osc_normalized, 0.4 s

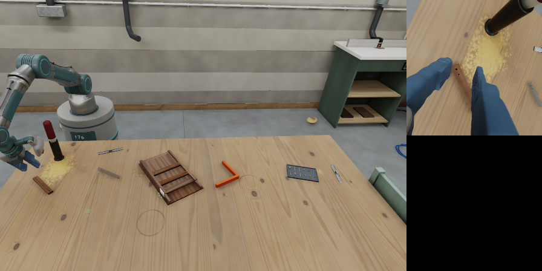R 616 -52 848, -40 17 -90, -11 97 23, 40. Base. Camera 1591 582 1654, -82 10 -56, 10 99 3

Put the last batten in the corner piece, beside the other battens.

[0.063, 0.026, 0.016, 0.203, 0.061, -0.622, 0.12, 0.000, 0.000, 0.000]
